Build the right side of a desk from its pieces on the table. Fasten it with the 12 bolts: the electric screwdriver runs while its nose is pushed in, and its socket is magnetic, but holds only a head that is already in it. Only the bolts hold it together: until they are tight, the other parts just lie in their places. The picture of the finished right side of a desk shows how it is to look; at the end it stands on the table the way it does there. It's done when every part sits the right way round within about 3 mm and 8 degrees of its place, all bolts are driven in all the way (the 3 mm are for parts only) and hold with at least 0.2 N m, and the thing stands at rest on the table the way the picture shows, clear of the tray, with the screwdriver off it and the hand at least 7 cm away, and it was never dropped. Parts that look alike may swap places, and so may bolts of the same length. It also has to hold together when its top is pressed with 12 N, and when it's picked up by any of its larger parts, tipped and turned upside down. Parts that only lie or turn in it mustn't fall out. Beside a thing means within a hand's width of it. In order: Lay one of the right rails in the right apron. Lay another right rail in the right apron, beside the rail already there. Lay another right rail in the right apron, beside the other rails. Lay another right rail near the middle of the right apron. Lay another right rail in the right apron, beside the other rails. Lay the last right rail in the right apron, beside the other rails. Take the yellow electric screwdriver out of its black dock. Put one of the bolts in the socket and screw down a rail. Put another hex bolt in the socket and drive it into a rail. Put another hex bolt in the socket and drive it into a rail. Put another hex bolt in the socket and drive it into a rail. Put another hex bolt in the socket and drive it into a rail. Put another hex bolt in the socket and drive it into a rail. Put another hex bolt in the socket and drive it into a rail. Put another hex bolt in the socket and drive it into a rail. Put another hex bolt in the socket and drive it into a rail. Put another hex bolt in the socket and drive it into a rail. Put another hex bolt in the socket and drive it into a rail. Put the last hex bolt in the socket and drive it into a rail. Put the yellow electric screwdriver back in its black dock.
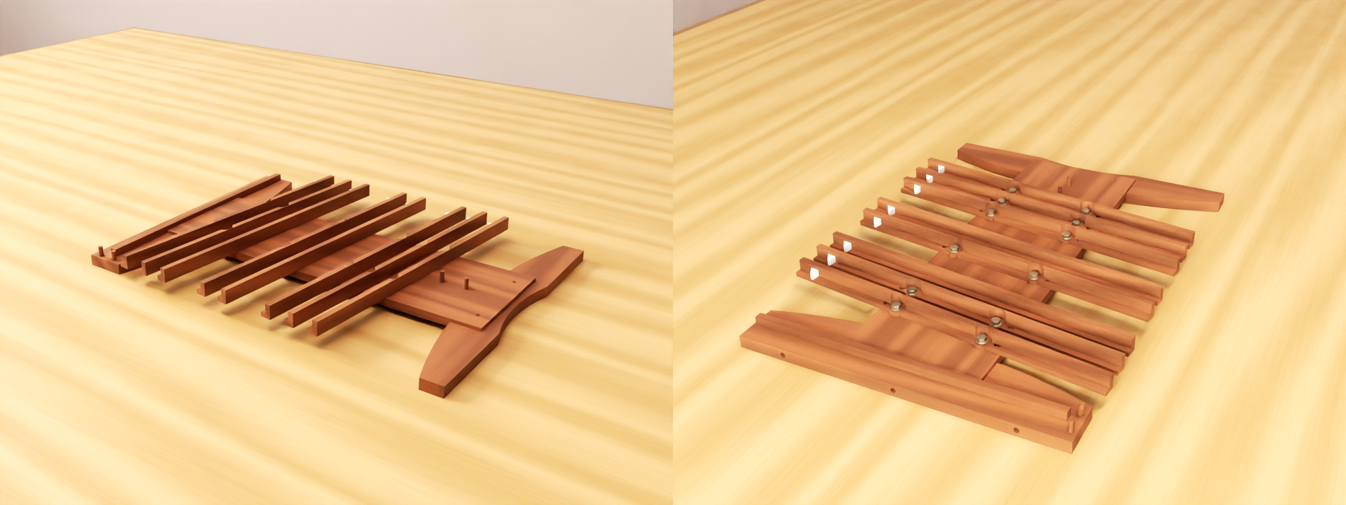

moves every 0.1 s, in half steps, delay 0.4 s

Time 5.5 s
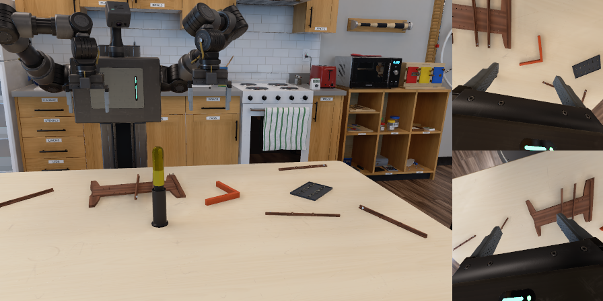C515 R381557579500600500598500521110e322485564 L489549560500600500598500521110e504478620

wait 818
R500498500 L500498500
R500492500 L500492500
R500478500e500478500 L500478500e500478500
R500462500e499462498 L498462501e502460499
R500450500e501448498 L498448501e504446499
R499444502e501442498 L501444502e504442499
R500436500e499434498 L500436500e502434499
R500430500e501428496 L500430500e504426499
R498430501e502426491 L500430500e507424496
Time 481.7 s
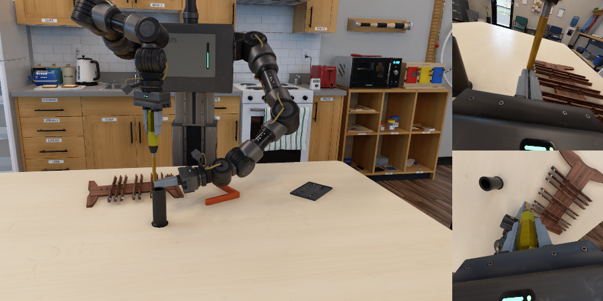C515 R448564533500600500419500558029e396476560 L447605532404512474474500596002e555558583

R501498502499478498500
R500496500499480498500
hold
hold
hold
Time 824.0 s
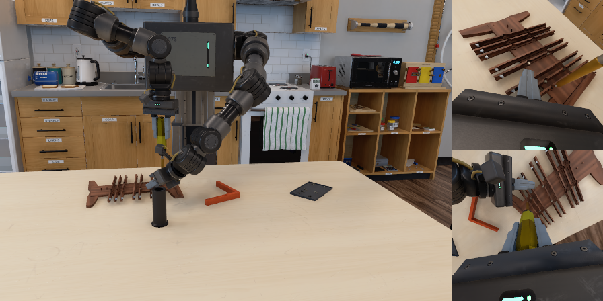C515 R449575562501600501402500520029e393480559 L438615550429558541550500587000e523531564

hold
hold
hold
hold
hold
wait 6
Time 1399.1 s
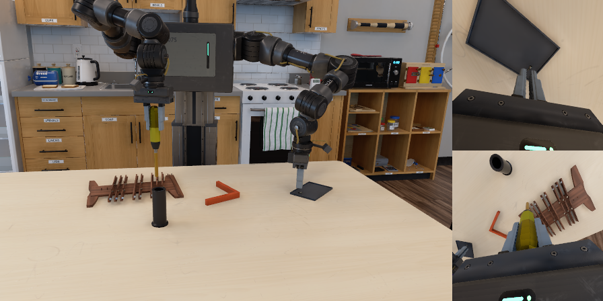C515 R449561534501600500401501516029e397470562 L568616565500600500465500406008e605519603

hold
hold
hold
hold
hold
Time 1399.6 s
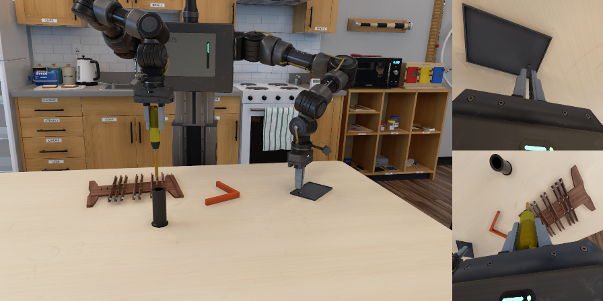C515 R449561534501600500401501516029e397470562 L568617565500600500447500415008e605519603

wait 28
L498502501500504500500
L498506501500506500500
L498512501500510500500
L498516501500512500500
L499518502500510500500
L501514502
L501512502e499500498
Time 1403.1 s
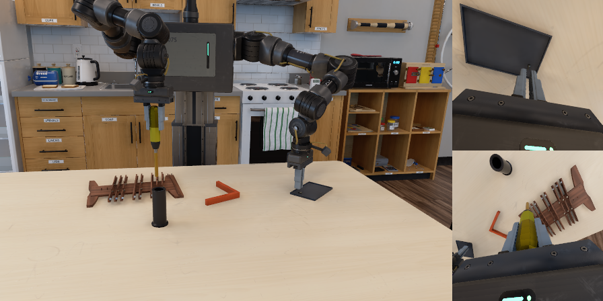C515 R449561534501600500401501516029e397470562 L567618565500600500444500417008e605520602

L498510501
L498506501
hold
L501500502
hold
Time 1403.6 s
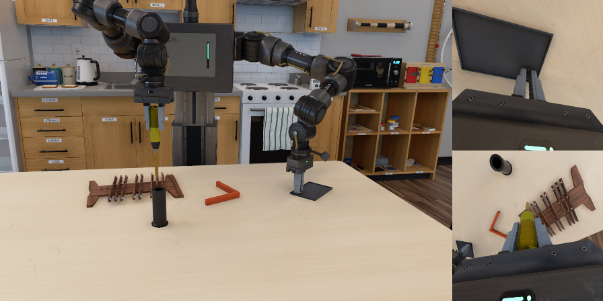C515 R449561534501600500401501516029e397470562 L567622565500600500440500420008e604521602

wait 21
L500498500500502500492
hold
hold
hold
hold
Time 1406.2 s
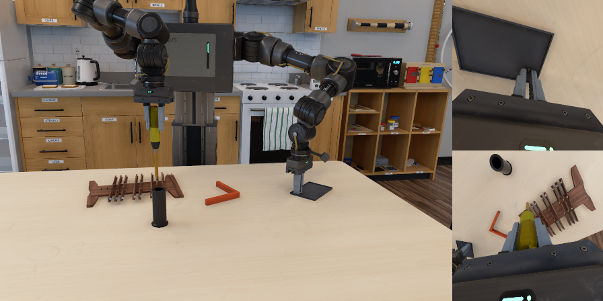C515 R449561534501600500401501516029e397470562 L567622565500600500440500420008e604521602

hold
hold
hold
hold
hold
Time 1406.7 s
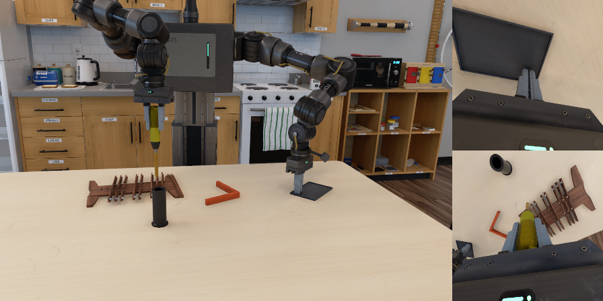C515 R449561534501600500401501516029e397470562 L567622565500600500440500420001e604521602

hold
hold
hold
hold
hold
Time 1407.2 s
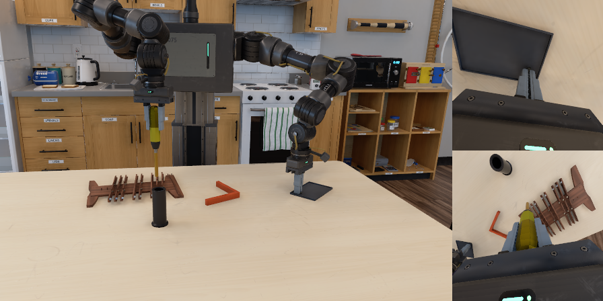C515 R449561534501600500401501516029e397470562 L567622565500600500440500420002e604521602

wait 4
L500494500
L500486500
L492476494499504502500
L481466484498510507500
L465460470495522514500
L448458454493532519500
L433462444488542524500
L421466439485546527500
L417470438483550528500
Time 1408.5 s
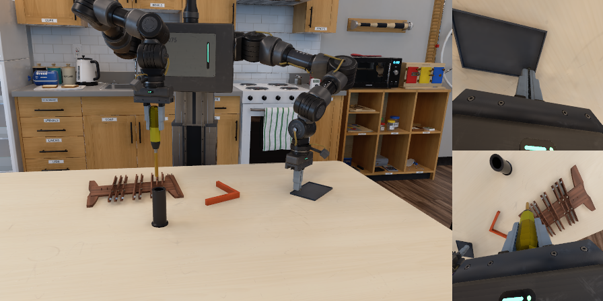C515 R449561534501600500401501516029e397470562 L565616563497600499436497423002e605518601

L418474442480550526500
L419476445476548525500e482502478
L416478450472546526500
L418480456469546525500
L420482464468544525500
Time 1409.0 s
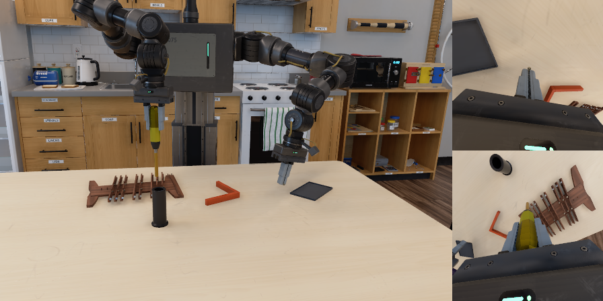C515 R449561534501600499401501516029e397470562 L544607546471596493413471460002e600518595

L417484469467544523500
L414486474465542522500
L411488477461540523500
L412488482458538522500
L412492489456536522500e478528489
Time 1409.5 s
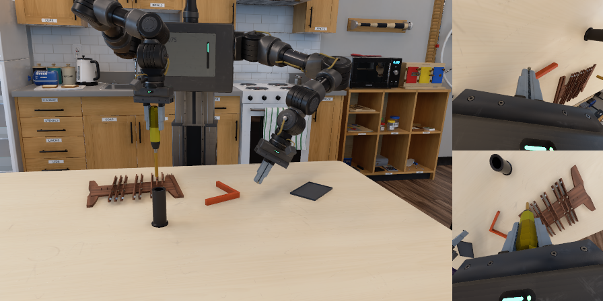C515 R449561534501600500401501516029e397470562 L525602536449585486414449503002e596521591

L415496492456534520500
L414504496454532521500
L413510501451530519500
L412512505451526519500
L411512508449524518500
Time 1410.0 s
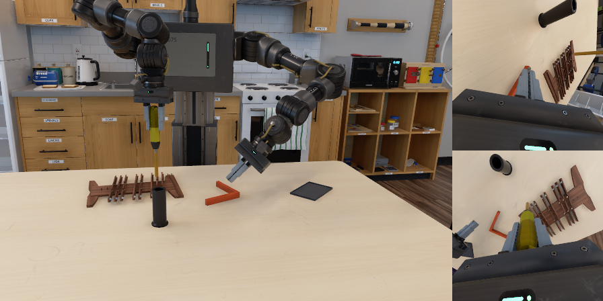C515 R449561534501600499401501516029e397470562 L502600531429567481434444550002e590528587

L406514513447522519500
L407518517447520519500
L412518518449516518500
L417516514454512515500
L422510511465508509500
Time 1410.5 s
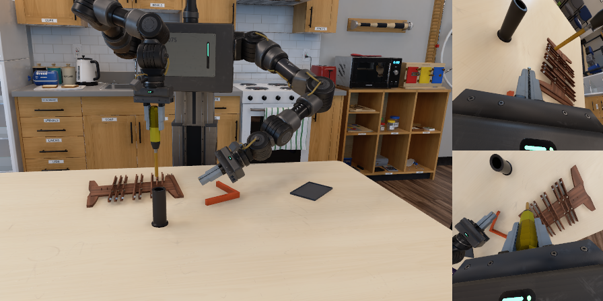C515 R449561534501600500401501516029e397470562 L479602531414544476459466585002e579542586

L432504502479506506500
L443500495488502503500
L454500492
L467498492
L478496494500500500500
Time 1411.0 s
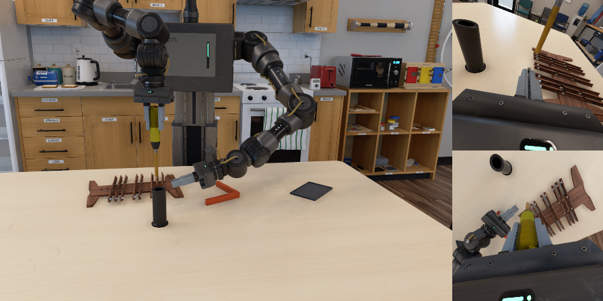C515 R449561534501600500401501516029e397470562 L457605534406523474473497596002e564555586

L486498495
hold
hold
hold
hold
